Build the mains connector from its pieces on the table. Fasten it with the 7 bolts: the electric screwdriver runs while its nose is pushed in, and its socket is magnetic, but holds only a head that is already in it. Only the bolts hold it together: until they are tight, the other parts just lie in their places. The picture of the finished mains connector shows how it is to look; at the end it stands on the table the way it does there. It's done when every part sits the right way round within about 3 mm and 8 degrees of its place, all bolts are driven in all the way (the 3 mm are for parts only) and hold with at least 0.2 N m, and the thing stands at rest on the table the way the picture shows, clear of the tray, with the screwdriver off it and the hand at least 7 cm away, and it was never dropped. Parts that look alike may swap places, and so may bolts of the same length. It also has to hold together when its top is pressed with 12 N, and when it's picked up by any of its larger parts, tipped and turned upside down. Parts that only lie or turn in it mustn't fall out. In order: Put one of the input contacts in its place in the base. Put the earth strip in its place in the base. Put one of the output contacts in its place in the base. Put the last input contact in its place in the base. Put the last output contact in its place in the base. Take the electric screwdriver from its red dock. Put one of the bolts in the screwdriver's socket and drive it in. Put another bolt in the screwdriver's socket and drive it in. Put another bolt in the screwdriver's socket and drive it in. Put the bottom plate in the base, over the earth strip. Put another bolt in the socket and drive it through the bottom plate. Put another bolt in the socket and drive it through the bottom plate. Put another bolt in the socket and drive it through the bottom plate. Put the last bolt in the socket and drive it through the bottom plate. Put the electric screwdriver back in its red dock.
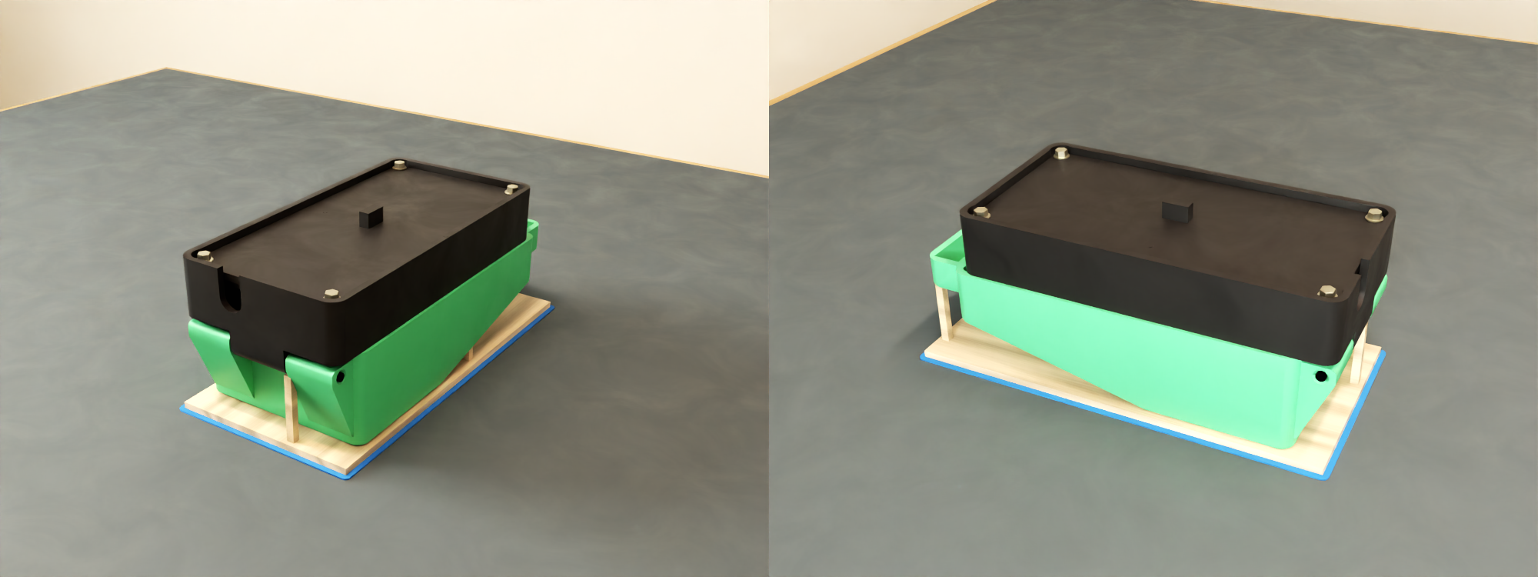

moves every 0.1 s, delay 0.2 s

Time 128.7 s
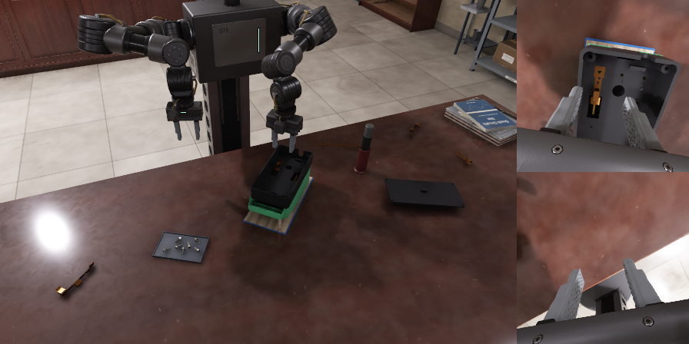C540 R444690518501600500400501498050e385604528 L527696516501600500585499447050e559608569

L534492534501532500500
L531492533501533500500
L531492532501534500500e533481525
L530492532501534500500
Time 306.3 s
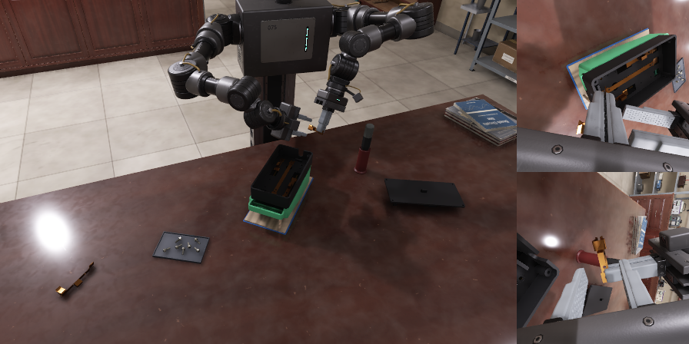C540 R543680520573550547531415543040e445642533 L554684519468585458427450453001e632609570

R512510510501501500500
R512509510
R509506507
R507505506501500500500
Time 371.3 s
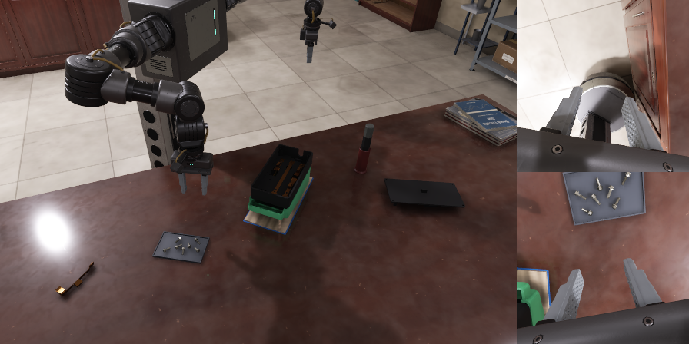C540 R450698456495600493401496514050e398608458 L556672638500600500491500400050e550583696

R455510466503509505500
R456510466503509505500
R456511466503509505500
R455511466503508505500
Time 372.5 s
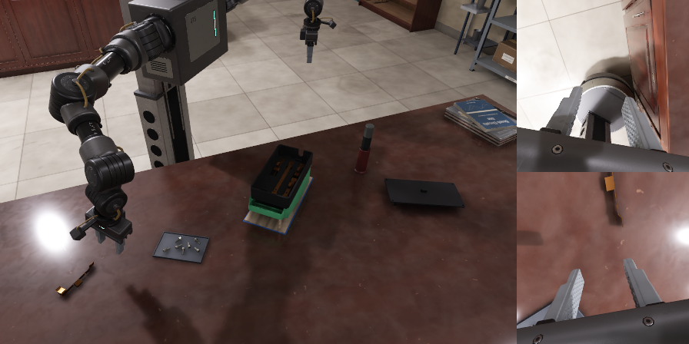C540 R397712417476596512414473543050e392619458 L556672638500600500491500400050e550584696

R471511478501503504500
R478512483e539552505
R486514489500500502500
R490515496e505527505
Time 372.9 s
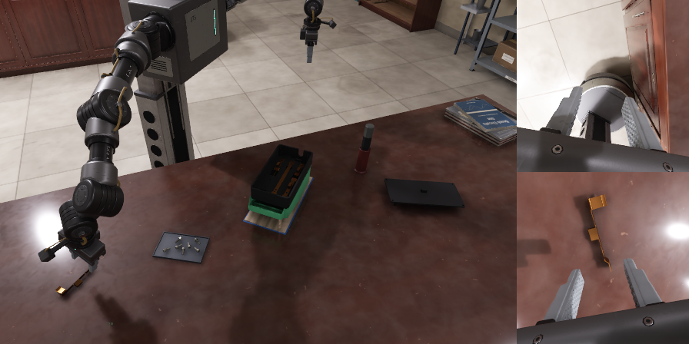C540 R384716408472595516418468547050e410634458 L556672638500600500491500400050e550583696

R495512501
hold
hold
hold
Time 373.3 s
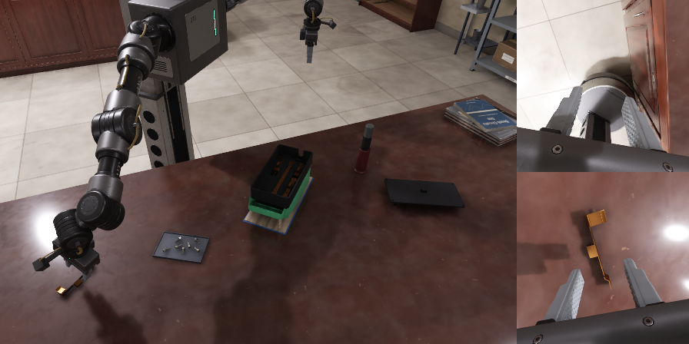C540 R381721407472595516418467547050e411641459 L556672638500600500491500400050e550583696

hold
hold
hold
hold
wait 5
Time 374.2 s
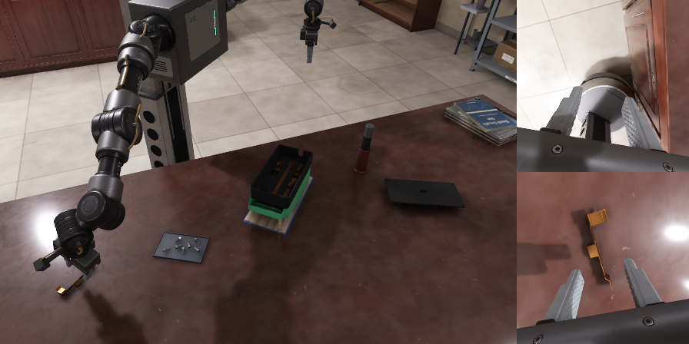C540 R381721407472594516418467547050e411641459 L556672638500600500491500400050e550583696

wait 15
R501504502500499500464
R502512507
R502518511500498500500
R500518509
R498515506500499500500
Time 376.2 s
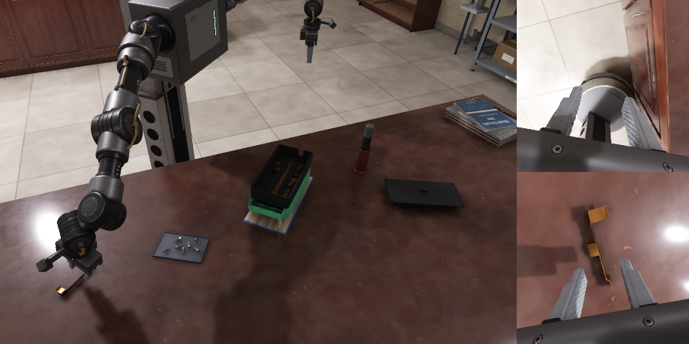C540 R382725409471595516417467545028e410641459 L556672638500600500491500400050e550583696

R497512503500499500500
R498509502
hold
hold
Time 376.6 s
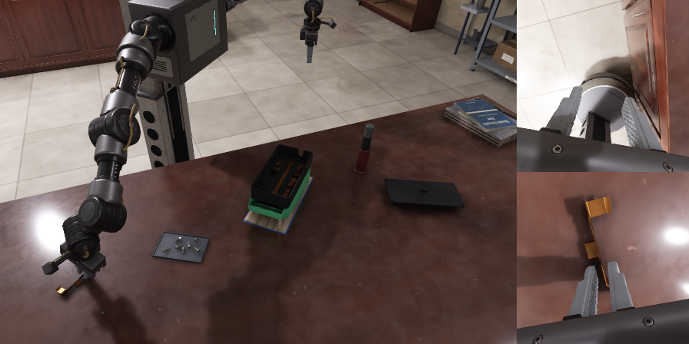C540 R381730411471594515416467544014e408643460 L556672638500600500491500400050e550583696

hold
R500500500500500500486
hold
hold
hold
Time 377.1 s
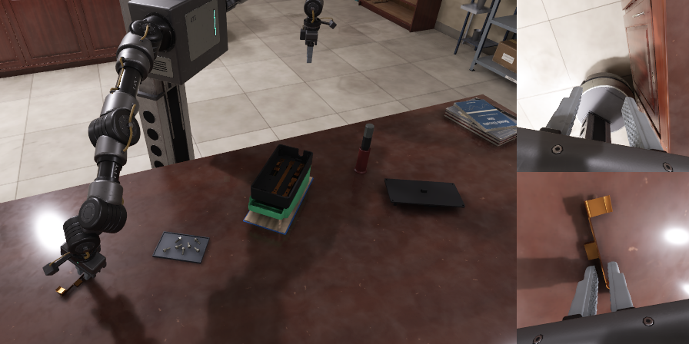C540 R381731411471594515416467544005e408643460 L556672638500600500491500400050e550583696

R500497500
R500493500
R500487500
R500481501
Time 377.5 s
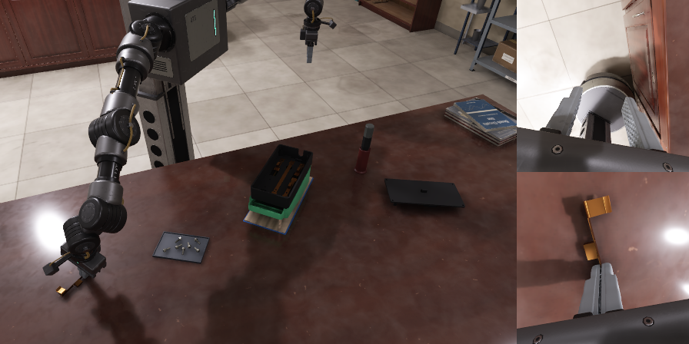C540 R381730411471594515416467544000e408642460 L556672638500600500491500400050e550583696

R500479501
R499481501
R499487501
hold
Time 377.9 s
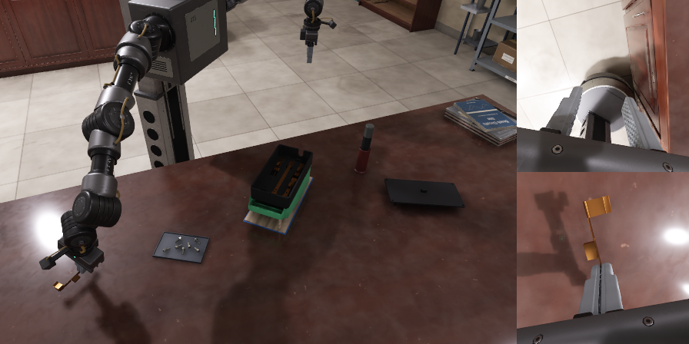C540 R381723411471595515416467544000e405636458 L556672638500600500491500400050e550583696

hold
hold
hold
hold
